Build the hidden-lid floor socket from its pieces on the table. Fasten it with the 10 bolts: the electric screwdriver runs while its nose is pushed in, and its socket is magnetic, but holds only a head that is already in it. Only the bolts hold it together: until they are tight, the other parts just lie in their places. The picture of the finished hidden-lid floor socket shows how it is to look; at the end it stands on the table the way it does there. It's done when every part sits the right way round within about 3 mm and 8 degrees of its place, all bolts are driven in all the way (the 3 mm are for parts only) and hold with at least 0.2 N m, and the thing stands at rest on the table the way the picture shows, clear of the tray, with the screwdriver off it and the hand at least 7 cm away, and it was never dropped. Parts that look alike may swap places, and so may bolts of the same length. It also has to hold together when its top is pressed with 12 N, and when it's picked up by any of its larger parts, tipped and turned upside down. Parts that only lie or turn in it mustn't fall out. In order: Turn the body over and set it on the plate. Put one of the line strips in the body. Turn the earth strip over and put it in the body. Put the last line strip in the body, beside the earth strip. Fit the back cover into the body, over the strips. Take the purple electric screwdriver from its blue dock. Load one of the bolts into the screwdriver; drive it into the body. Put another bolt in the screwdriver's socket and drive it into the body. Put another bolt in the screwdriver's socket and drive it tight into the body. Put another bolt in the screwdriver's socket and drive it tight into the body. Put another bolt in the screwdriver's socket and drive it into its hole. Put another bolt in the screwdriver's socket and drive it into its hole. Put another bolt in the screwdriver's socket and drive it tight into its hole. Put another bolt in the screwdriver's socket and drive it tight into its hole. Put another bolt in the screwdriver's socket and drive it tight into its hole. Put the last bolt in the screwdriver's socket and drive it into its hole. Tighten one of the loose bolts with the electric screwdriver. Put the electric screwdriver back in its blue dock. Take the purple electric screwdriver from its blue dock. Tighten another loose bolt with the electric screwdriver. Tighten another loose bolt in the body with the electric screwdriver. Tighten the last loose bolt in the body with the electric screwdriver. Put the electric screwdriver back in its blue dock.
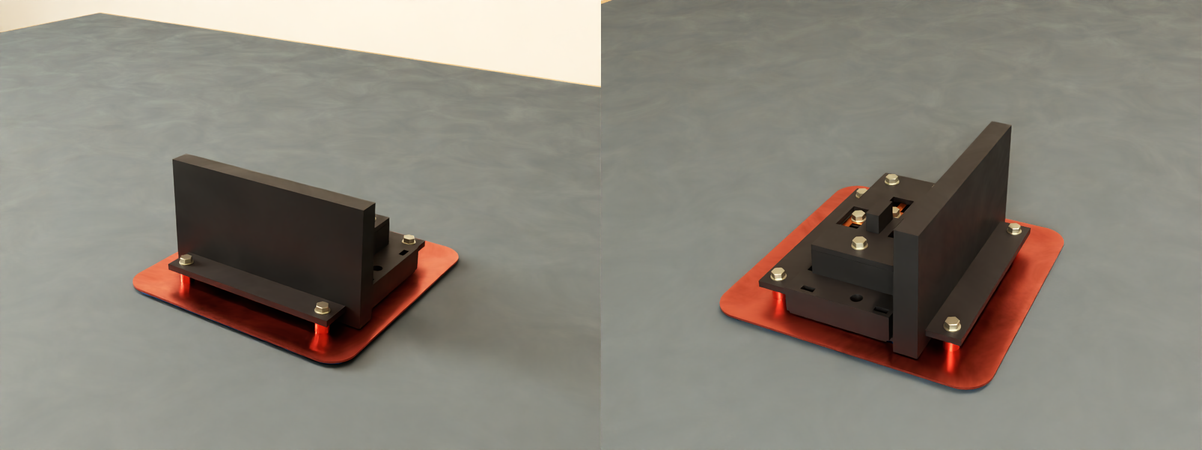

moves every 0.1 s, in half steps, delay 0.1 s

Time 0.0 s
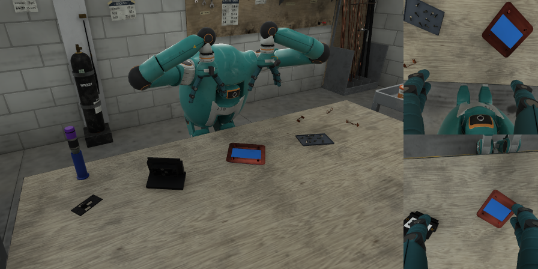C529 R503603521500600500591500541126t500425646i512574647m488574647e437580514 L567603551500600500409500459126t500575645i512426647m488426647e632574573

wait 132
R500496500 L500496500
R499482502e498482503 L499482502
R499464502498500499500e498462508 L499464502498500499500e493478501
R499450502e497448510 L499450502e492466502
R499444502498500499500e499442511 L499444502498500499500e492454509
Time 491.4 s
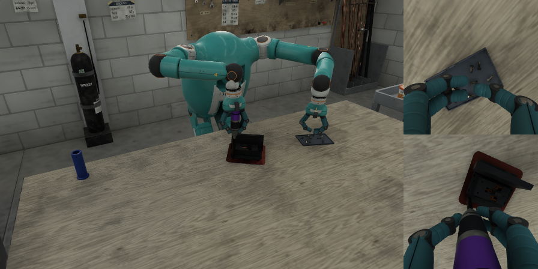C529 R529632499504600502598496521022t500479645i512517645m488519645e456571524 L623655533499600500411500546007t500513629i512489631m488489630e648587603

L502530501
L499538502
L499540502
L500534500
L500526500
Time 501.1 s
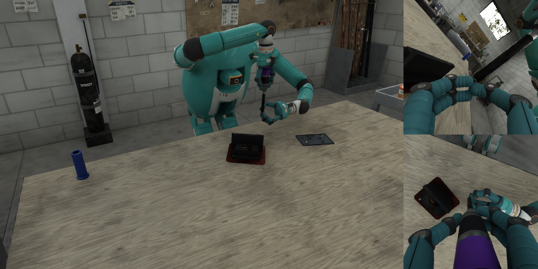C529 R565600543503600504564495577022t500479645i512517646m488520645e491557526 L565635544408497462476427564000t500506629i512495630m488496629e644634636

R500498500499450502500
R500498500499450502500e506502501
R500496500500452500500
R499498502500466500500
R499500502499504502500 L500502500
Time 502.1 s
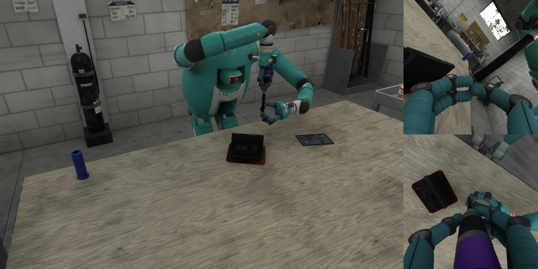C529 R565600543503600504559495580022t500479645i512517646m488520645e492558526 L565635544408497462476427564000t500506629i512495631m488496629e644634636

R500498500499550502500 L500498500
R502498501499550502500
R500498500500550500500
R500498500500550500500
R500498500500550500500e495486504
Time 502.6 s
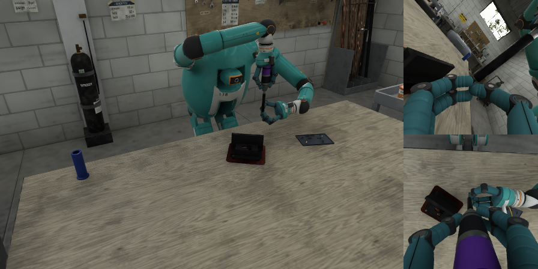C529 R565600543504600502592495540022t500480645i512517646m488520645e491555527 L565635543408497462476427564000t500506629i512495631m488496629e644634636

R499498502500542500500
R499498502500522500500
R500500500
hold
hold
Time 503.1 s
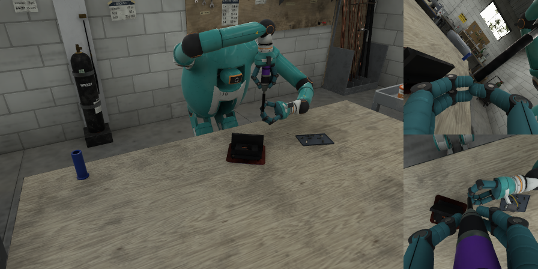C529 R565600543505600501598495521022t500479645i512517646m488520645e490553527 L565635544408497462476427564000t500506629i512495631m488496629e644634636

hold
L502500501
L502504501
L500508500
L500510500
L500512500
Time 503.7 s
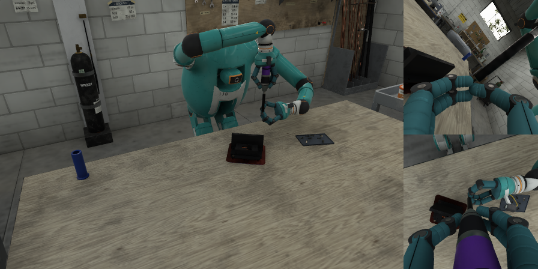C529 R565600543505600501598495521022t500479645i512517646m488520645e490553527 L565636544408497462476427564000t500506629i512495631m488496629e644634636

L500512500
L500510500t500498499i500502499m500501500
L502510501
L511506504
L520500509
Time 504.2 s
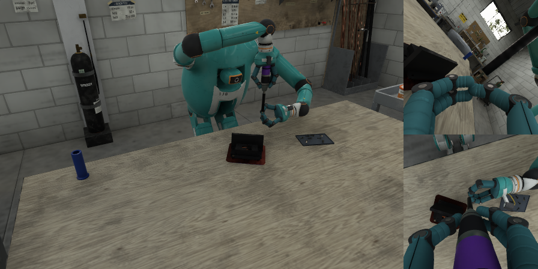C529 R565600543505600501598495521022t500479645i512517646m488520645e490553527 L565639544408497462476427564000t500505628i512496630m488495630e642635637

L517500507
hold
hold
hold
hold
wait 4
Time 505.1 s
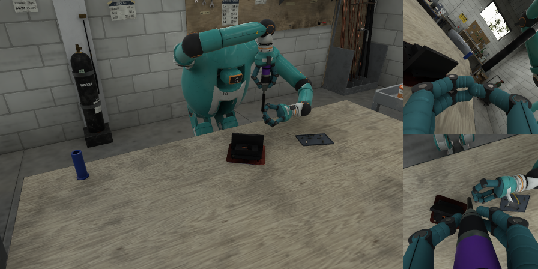C529 R565600543505600501598495521022t500479645i512517646m488520645e490553527 L568639545408497462476427564000t500505628i512496630m488495630e643635639

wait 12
L502500501t500499500
R500496496 L510500503t500502500i500498500m500498500
R497500489 L523502508t500506501i500494501m500495501
R493512475 L540502514506502497500t500507501i500492501m500493501
R488530461 L557502516517502491500
R481546448 L573502514528504484500
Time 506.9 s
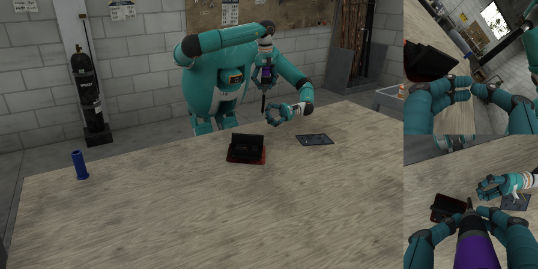C529 R565601540505600501598495521022t500479645i512517646m488520645e489554526 L573639547407499462475426562000t500510629i512492630m488492630e645633641

R479560440 L580504509541506477500e555408492
R481566436e476534489 L576504499552504470500
R487566442 L572506495557502464500
R491560456500500500500 L573508497558498462500
R493556471 L574512498559494460500
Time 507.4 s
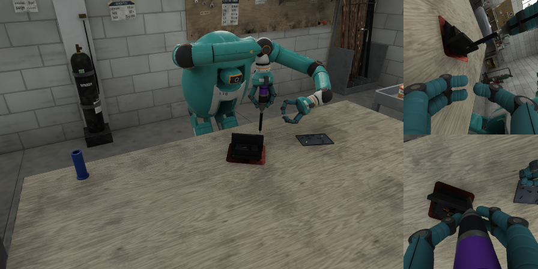C529 R560617524505600501598495521022t500480645i512517646m488520645e483563523 L593641548410534472458415530007t500512630i512488631m488488631e658608637

R499538486 L576508495557490456500
R500522496 L573506493553486454500
R500510500 L570504494552482453500
L567504494548480451500
R500498500 L566506494546478448500
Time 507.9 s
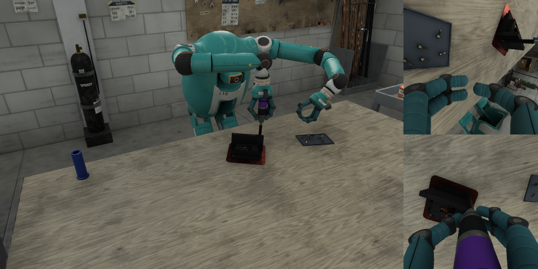C529 R560628520504600502598495521022t500480645i512517646m488520645e482569522 L616645548438579496424439477007t500512630i512488631m488488631e658588623

L564508493541474447500
L562512492538472446500
L557518493532474447500
L544526495527478453500
L531530497519484462500
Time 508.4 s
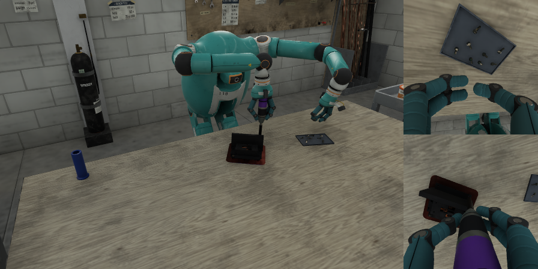C529 R560628520504600502598495521022t500480645i512517646m488520645e482569522 L634649547480596518418494444007t500512630i512488631m488488631e651582608

L519528499511490476500
L509522500504496489500
L502516501
hold
L498502499500500500500
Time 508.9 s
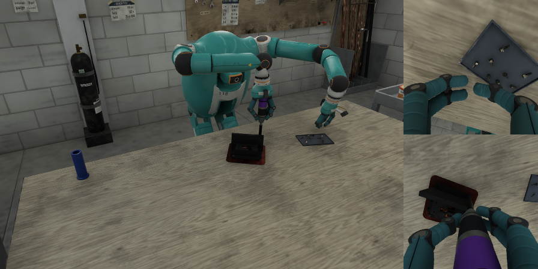C529 R560628520504600502598495521022t500480645i512517646m488520645e482569522 L638655547494597525422511438007t500512630i512488631m488488631e649583605

L498500499
hold
hold
hold
hold
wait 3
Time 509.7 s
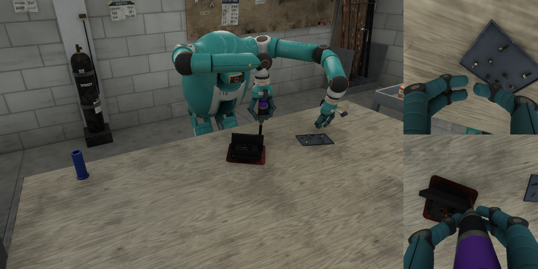C529 R560628520504600502598495521022t500480645i512517646m488520645e482569522 L638655547494597525422511438007t500512630i512488631m488488631e649583605

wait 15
R502500501
R501502503
R499504502
R497502501
R499502502
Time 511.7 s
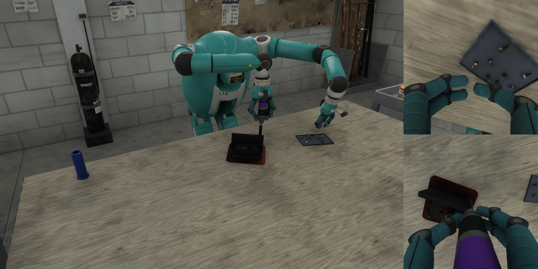C529 R560628520504600502598495521022t500480645i512517646m488520645e482570522 L638655547494597525422511438007t500512630i512488631m488488631e649583605

R499502502
R500504500
R500504500i500480491
R499506502
R499498502
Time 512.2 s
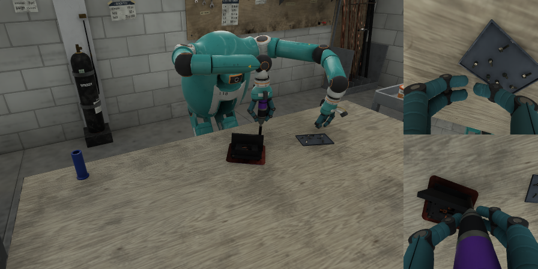C529 R560629520505600501598495521022t500480645i512517646m488520645e482570522 L638655547494597525422511438007t500512630i512488631m488488631e649583605

hold
hold
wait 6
R500500500
R499502497
hold
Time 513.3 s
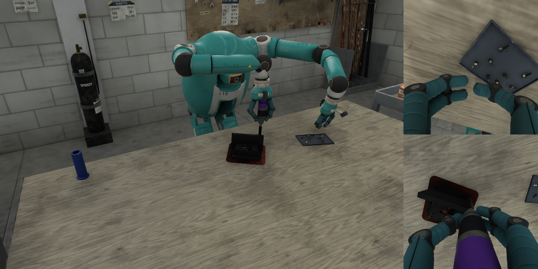C529 R559629521504600502598495521022t500480645i512517646m488520645e482570522 L638655547494597525422511438007t500512630i512488631m488488631e649583605

hold
R503498499
R502498501
R501496503
R500496504
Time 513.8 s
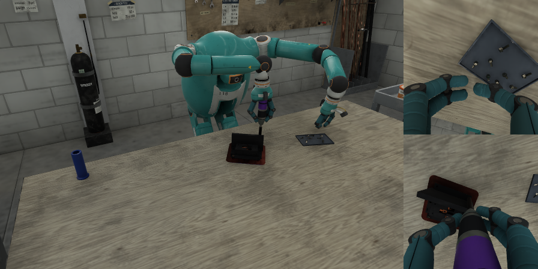C529 R560630520504600502598495521022t500479645i512517646m488520645e482571522 L638655547494597525422511438007t500512630i512488631m488488631e649583605

hold
hold
hold
R500498500
hold
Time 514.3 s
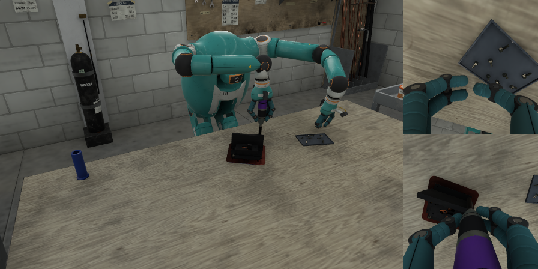C529 R559630521504600501598496521022t500479645i512517646m488520645e482570522 L638655547494597525422511438007t500512630i512488631m488488631e649583605

hold
hold
R500500500
R500502500
R498504499
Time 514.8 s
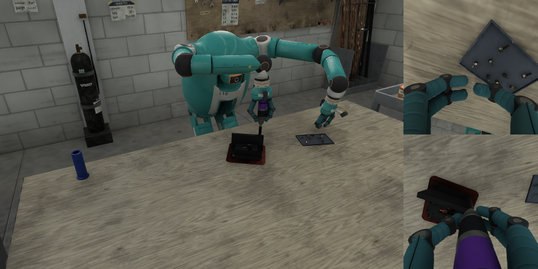C529 R559630521504600501598495521022t500479645i512517646m488520645e482570522 L638655547494597525422511438007t500512630i512488631m488488631e649583605

R497506501
R499504502
R500502500
R500502500
R502504501
R500498500
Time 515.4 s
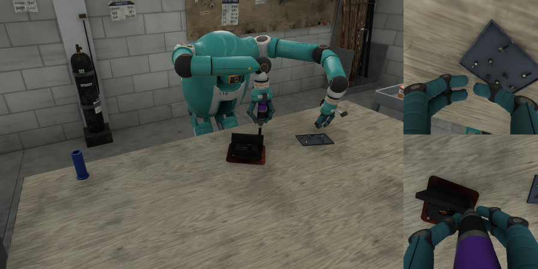C529 R559631521504600501598495521021t500480645i512517645m488520645e482571522 L638655547494597525422511438007t500512630i512488631m488488631e649583605

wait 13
Rt500529486
hold
hold
hold
hold
hold
hold
hold
R500500500
R500506500
R500510500
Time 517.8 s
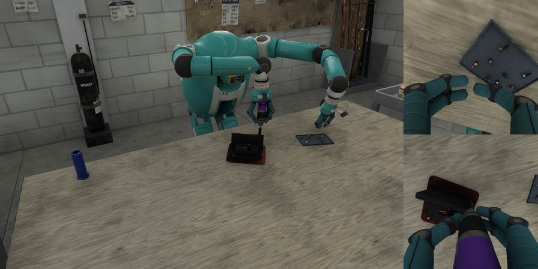C529 R559631521504600501598495521022t500479645i512517645m488520645e482571522 L638655547494597525422511438007t500512630i512488631m488488631e649583605

R500514500
R500514500
hold
hold
hold
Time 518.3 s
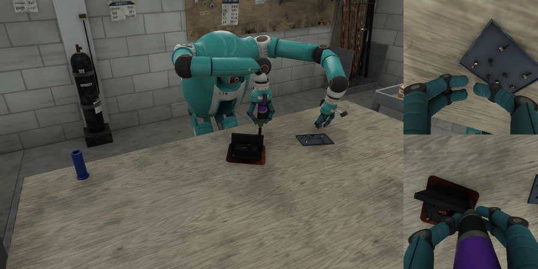C529 R559632521504600501598495521021t500480645i512516645m488520645e482572522 L638655547494597525422511438007t500512630i512488631m488488631e649583605

hold
R500510500
hold
R500510500
hold
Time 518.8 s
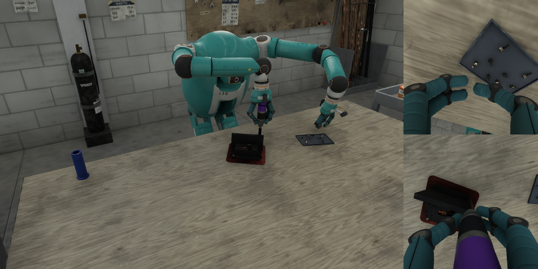C529 R559633521504600501598495521021t500479645i512516645m488520645e482572522 L638655547494597525422511438007t500512630i512488631m488488631e649583605

R500510500
R500506500
R500500500
R500496500
hold
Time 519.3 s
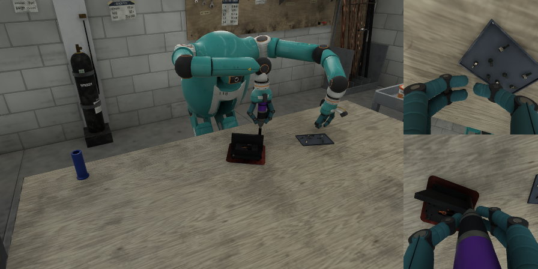C529 R559632521504600501598496521021t500479645i512516645m488520645e482572522 L638655547494597525422511438007t500512630i512488631m488488631e649583605

hold
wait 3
L500502500
L500508500500498500500
L498518499500496500500
L498530499500494500500
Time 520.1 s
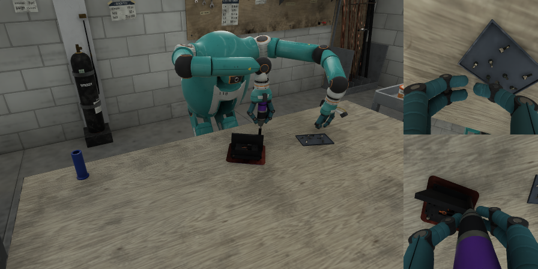C529 R559632521504600501598495521021t500479645i512516645m488520645e482572522 L638656547493597525423511438007t500512630i512488631m488488631e649584605

L497536501500492500500
L499538502500494500500
L500532500500496500500
L500526500
L500516500
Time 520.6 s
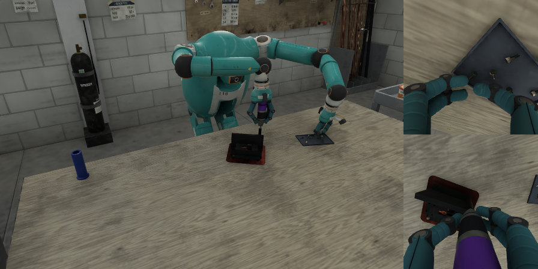C529 R559632521504600501598496521021t500479645i512516645m488520645e482572522 L638666547492597525426511434007t500512630i512488631m488488631e648589604

L502512501
L503508499
hold
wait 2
Lt500494500i500505500m500505500
hold
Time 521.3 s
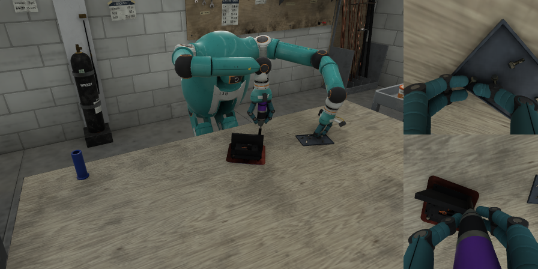C529 R559632521504600501598495521021t500479645i512516645m488520645e482572522 L638667547492597524426511434007t500512630i512489630m488488631e648590604

Lt500494500m500505500
Li500505501m500505500
Lt500499499i500501500m500502499
Lt500496496i500503498m500503497
Lt500498498i500501499m500501499
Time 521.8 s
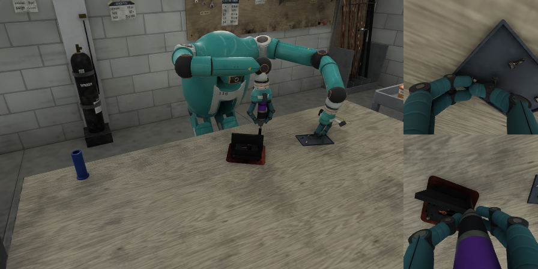C529 R559632521504600501598495521021t500479645i512516645m488520645e482572522 L638667547492597524426511434000t500506630i512494631m488495631e648590604

Lt500497498i500502499m500502499
hold
L500498500
L500494500t500498499
L501486498
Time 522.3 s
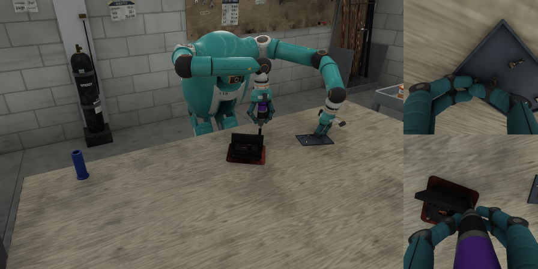C529 R559632521504600501598495521021t500479645i512516645m488520645e482572522 L638667547492597525426511434000t500505629i512494630m488496630e648590604

L501478498
L500466500
L502462501
L502470501
L500480500
